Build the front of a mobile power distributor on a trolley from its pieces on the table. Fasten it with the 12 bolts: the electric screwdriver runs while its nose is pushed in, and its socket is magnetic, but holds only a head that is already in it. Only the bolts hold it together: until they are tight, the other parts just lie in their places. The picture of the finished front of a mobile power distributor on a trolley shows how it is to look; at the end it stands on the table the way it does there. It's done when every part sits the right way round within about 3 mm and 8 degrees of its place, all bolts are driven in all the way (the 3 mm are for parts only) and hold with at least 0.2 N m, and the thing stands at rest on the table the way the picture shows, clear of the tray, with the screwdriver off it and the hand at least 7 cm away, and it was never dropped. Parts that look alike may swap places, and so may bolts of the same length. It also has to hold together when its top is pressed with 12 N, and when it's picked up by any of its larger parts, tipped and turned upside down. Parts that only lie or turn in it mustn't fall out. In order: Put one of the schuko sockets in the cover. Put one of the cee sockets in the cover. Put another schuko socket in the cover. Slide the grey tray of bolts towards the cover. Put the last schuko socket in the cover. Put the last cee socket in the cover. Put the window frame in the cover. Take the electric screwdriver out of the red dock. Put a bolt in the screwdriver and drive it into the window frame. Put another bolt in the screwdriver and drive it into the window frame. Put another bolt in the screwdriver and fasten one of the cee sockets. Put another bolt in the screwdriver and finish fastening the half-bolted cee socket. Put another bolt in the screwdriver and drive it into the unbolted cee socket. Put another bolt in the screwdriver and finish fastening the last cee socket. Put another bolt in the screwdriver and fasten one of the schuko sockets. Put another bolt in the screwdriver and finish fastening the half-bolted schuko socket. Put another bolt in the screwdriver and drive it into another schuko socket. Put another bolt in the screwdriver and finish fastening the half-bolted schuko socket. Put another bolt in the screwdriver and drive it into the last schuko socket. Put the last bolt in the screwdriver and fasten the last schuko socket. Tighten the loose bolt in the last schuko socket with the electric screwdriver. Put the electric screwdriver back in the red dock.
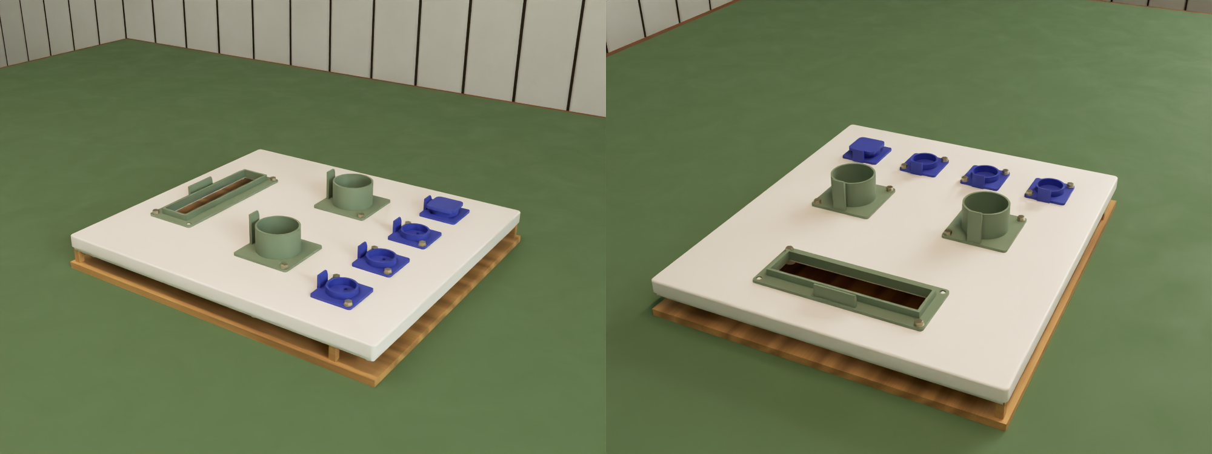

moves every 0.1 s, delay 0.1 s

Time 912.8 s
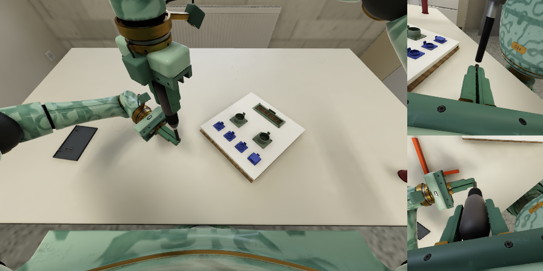C558 R477563309500600499582499442034e550506304 L477605308581517443442500418001e392558291 E500558

R499502500500501500500
R500501500
R500501500
R500502500
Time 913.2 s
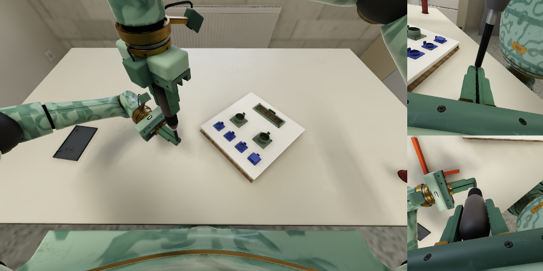C558 R477564309500600499581499441034e550506304 L477605308580517443442499418001e392558291 E500558

R500503499
R500504499
R501504499
R501504499
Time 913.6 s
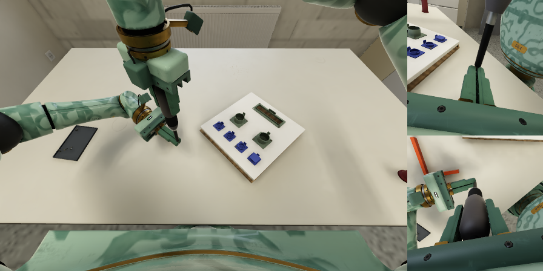C558 R477565309500600499581499441034e550507304 L477605308580518443442499418001e392558291 E500558

hold
R500503499
hold
R500502500
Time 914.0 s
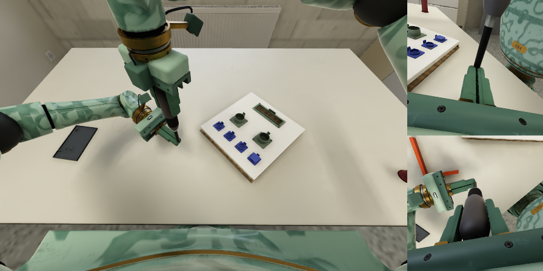C558 R477565309501600499581499442034e550507305 L477605308580518443442500418001e392558291 E500558

R500500500
R500498499
R500497499
hold
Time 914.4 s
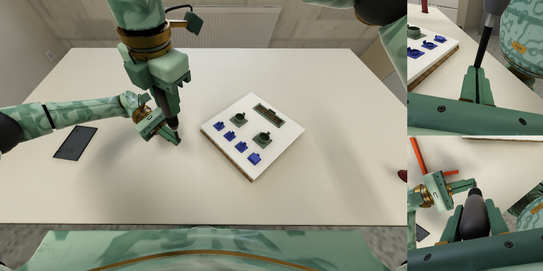C558 R477565309501600499581499442034e550507304 L477605308580517443442500418001e392558291 E500558

hold
hold
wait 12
L500499500500500499520
hold
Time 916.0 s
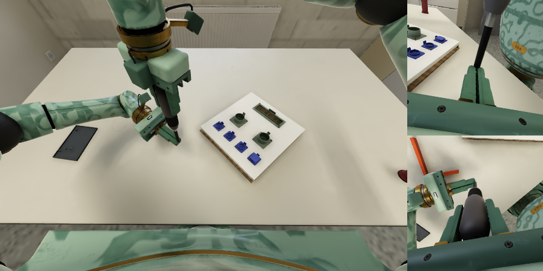C558 R477565309501600499581499441034e550507304 L477605308581517443442500418010e392558291 E500558

hold
hold
hold
L500500499
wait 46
R500496499
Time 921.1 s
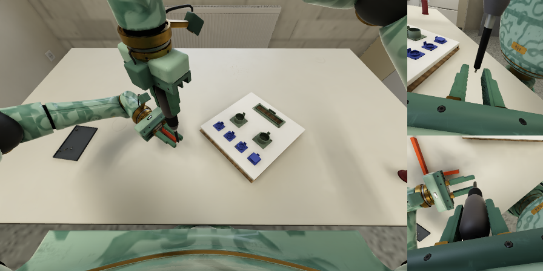C558 R477565309500600499581499441034e550507304 L477605308581516443442500418021e392559291 E500558

R500493500
R501490500 L499499501500499501500
R504489499 L497499505500498502493
R512491500 L502499510502496505500
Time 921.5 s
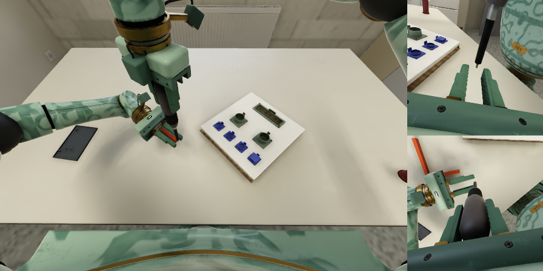C558 R478562309500600499581499441034e551505304 L476605309581517444443499418021e392558291 E500558

R521494501 L511500515503494508500
R532498501e531503502 L523502518504490512500
R541501502 L535505520506485516500
R547503502 L542507521507481517500
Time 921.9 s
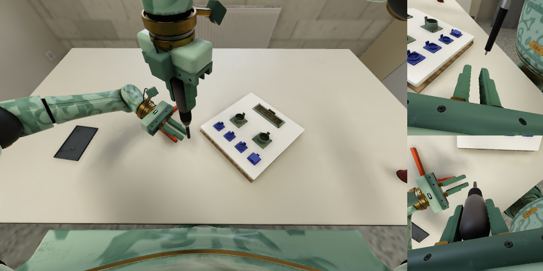C558 R490563311500600500581500442034e564507305 L485607317584535458456496410014e394555294 E500558

R551503503 L544511522507479516500
R552502504 L539513521506480513500
R552503505 L532517517505483510500
R550506505 L523519512504488507500e517495514
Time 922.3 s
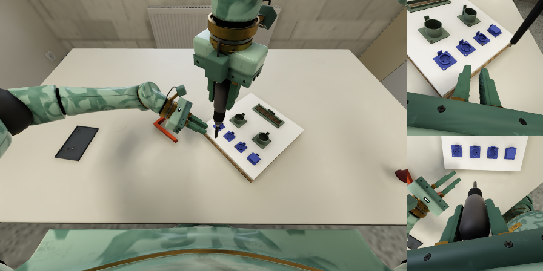C558 R512564313500600499581500441034e585509301 L501613326583553484483497401014e402551300 E500558

R548510505 L514519508503492504500
R543516504 L506517504502495502500
R536520501 L502511501
R527523498 L500509498
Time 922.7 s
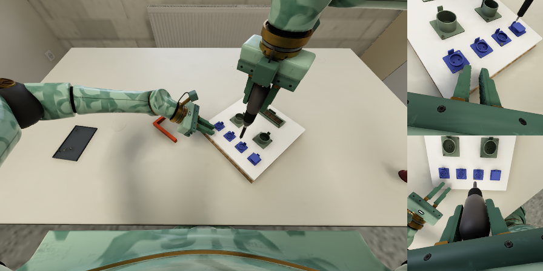C558 R531570314500600499581500441034e601513293 L505619327582557492491500400014e405551301 E500558

R518522498 L500506499
R510518499 L500503500
R503514499
R500508499
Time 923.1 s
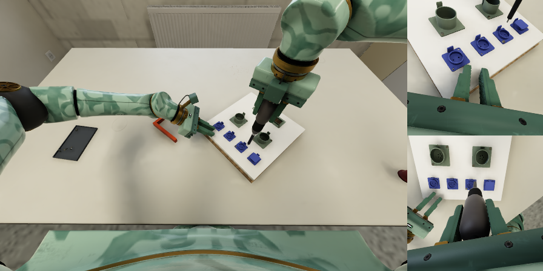C558 R536579313500600499581499441034e606518291 L505620328582557493491500400014e406552301 E500558

hold
R500499499
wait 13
R500499500
hold
hold
hold
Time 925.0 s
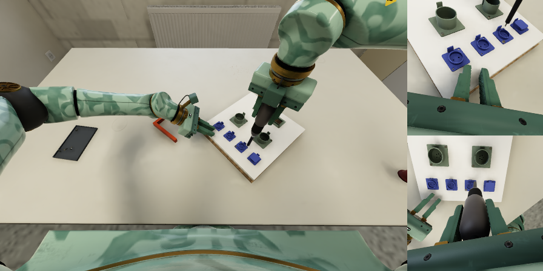C558 R536580313500600499581499441034e606518291 L505620328582557493491500400014e406552301 E500558

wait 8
R500500500501499500500
R500502500
R500503499500500500500
R500502499
R500501500
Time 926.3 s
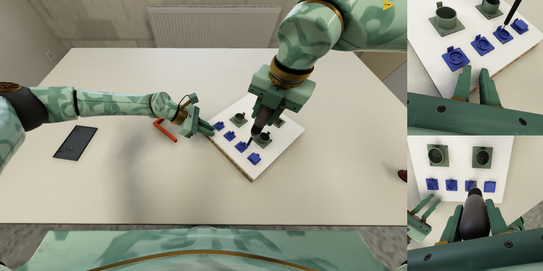C558 R536581313500600500581500442034e606519291 L505620328582557493491500400014e406552301 E500558

R500501500
hold
R500500500
R499500500
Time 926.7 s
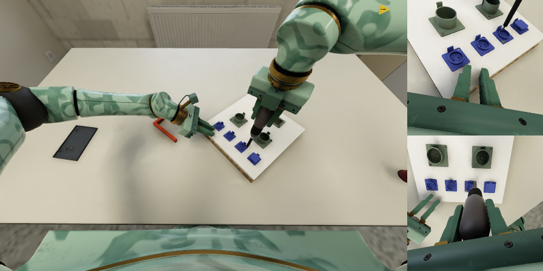C558 R536582313500600500581500442034e606519291 L505620328582557493491500400014e406552301 E500558

R500500500
R500500500
hold
hold
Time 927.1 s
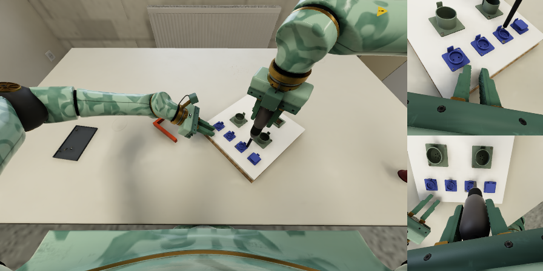C558 R536582313500600499581499442034e606519292 L505620328582557493491500400014e406552301 E500558

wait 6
R500499500
R500500500
R500501499
R500502499
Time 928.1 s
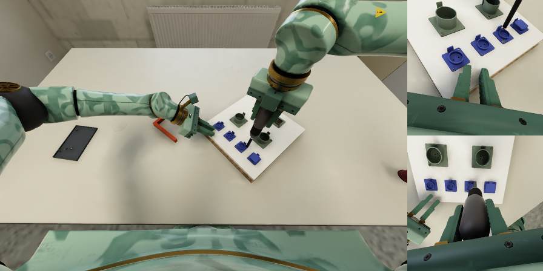C558 R536583313500600499581500442034e606520292 L505620328582557493491500400014e406552301 E500558

R500502500
R500503501
R500504501
R499505500
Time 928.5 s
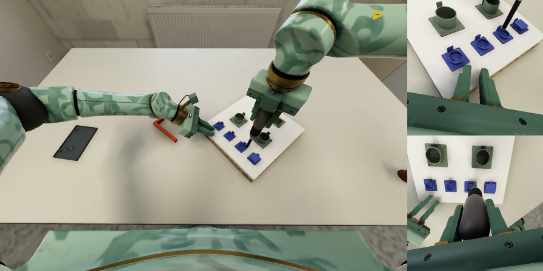C558 R536584313500600499581499442034e606520292 L505620328582557493491500400014e406552301 E500558

hold
R500503499
R501503499
hold
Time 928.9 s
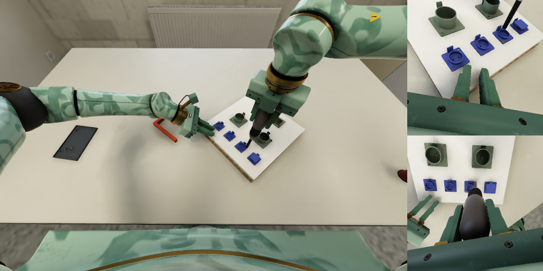C558 R536584313501600500582499442034e605520292 L505620328582557493491500400014e406552301 E500558

R501503500
R501503501
hold
R500503500
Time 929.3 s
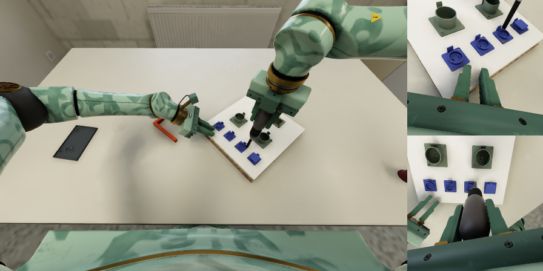C558 R536584313500600499581499442034e606520292 L505620328582557493491500400014e406552301 E500558

hold
hold
R500501500
R500499500
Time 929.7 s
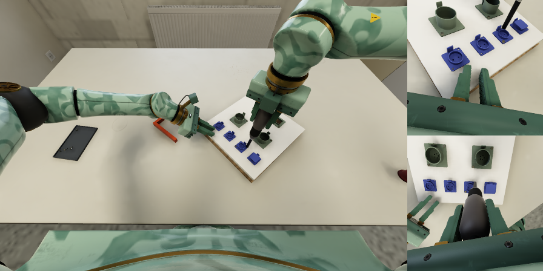C558 R536584313500600499581499442034e606520292 L505620328582557493491500400014e406552301 E500558

hold
hold
hold
hold
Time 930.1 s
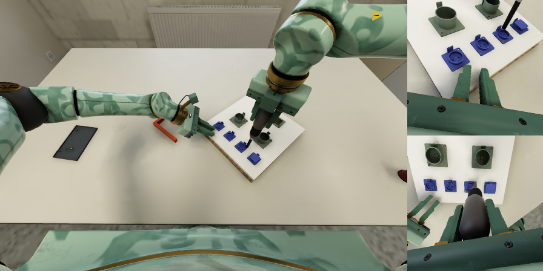C558 R536584313501600499581499442034e606520292 L505620328582557493491500400014e406552301 E500558

hold
hold
hold
hold
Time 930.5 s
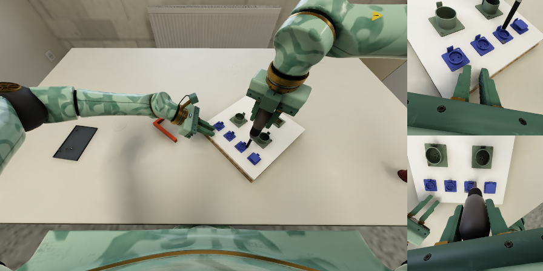C558 R536584313501600499581499442034e606520292 L505620328582557493491500400014e406552301 E500558

L500503499
R500503500 L500504499
L500505500
R500504500
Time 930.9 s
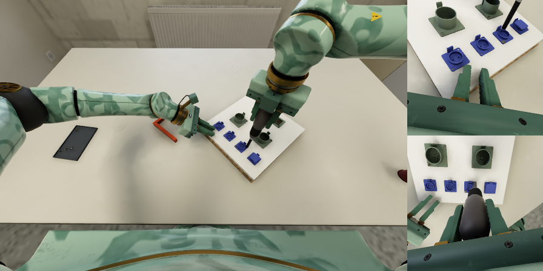C558 R536584313501600500581499442034e606520292 L505620328582556493491500400014e406553302 E500558

L499506499
hold
R500504500
L500505499
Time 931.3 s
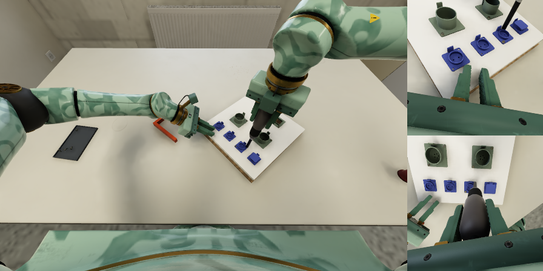C558 R536584313501600500581499442034e606520292 L505620328583556493491500400014e406553301 E500558

hold
R501504500 L500506499
hold
R500504500
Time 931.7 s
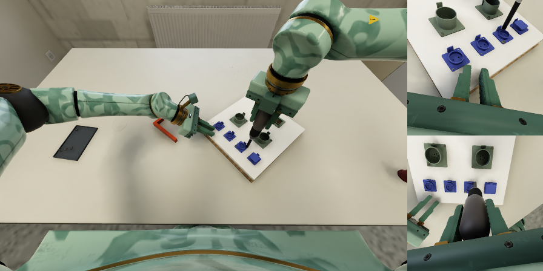C558 R536585313500600500581500442034e606521292 L505620328583556493491500400014e406553301 E500558

hold
R500504500
hold
hold
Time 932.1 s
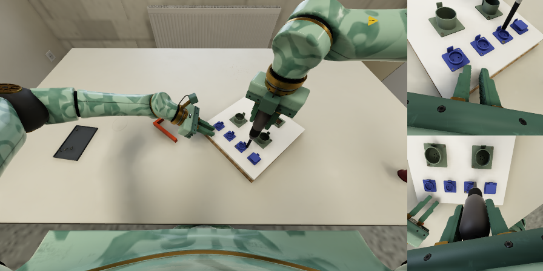C558 R536585313501600500581499442034e606521292 L505620328583556493491500400014e406553301 E500558

R500504501
R500505500
hold
hold
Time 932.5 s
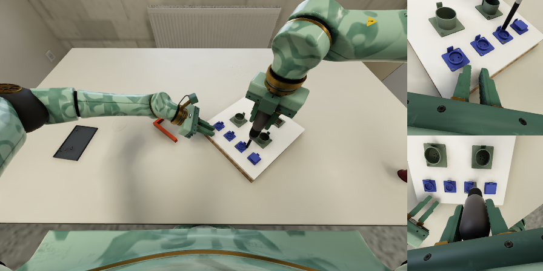C558 R536585313501600500581499442034e606521293 L505620328583556493491500400014e406553301 E500558

hold
hold
hold
Le496522491
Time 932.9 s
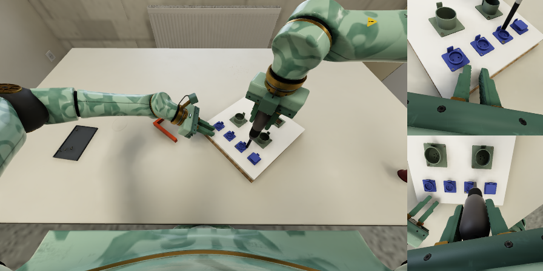C558 R536585313501600500582499442034e606521292 L505620328583556493491500400014e406553301 E500558

hold
L498505500
hold
hold
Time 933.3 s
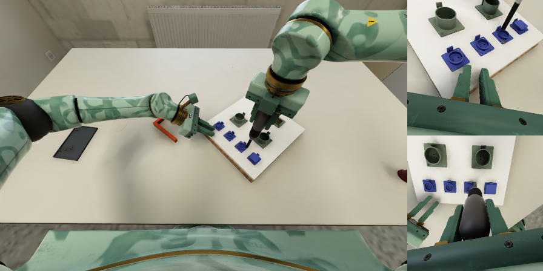C558 R536585313501600500581499442034e606521292 L505620328582556493491500400014e404558299 E500558

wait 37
R500503500
R500501500
R500498500
R500495500
R500493500
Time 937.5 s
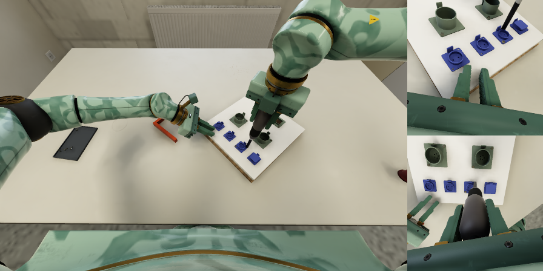C558 R536584313501600500581499442034e606520292 L505620328582556493491500400014e404558299 E500558

R500490500 L497503499
R500489500 L494499499
R500491500 L491493500500500502500
R500494500 L485485500501501502500
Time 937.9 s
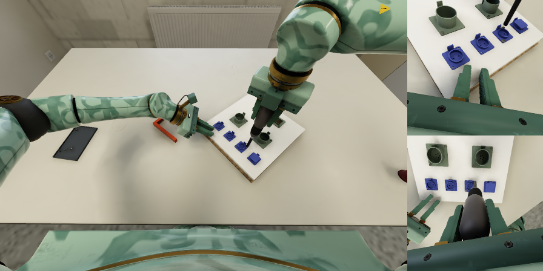C558 R536581313500600500581500442034e606518291 L503619327582557493491500400014e402556298 E500558

R500497499 L477479499501501503500
L470476498502501504500
L463475497503502506500
L457477497503503508500
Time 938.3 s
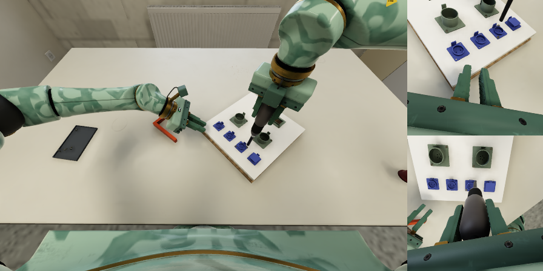C558 R536580313500600500581500442034e606518291 L492610327579561494490502401014e392547295 E500558

L452481496503504510500
L449486495504504510500
L447492494504504511500
L446497494504504511500
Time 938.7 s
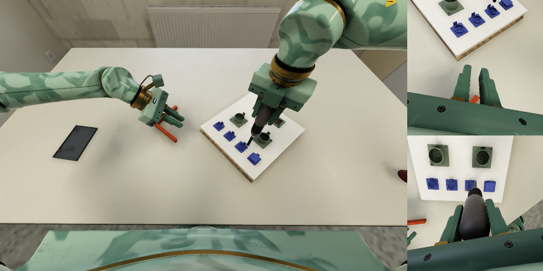C558 R536580313500600500581500442034e606518291 L471602326569572494485507401014e380537286 E500558

L445500495504505511500e480484477
L444501495504505512500
L444502495503505512500
L443502495503505512500
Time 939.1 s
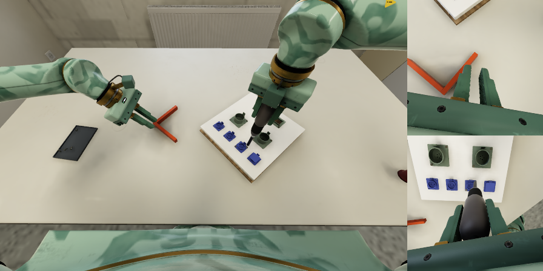C558 R536580313500600500581500442034e606518291 L447602325556582495478510403014e372532276 E500558

L443502495503505512500
L444502495503505512500
L444501495503505512500
L443501495503505512500
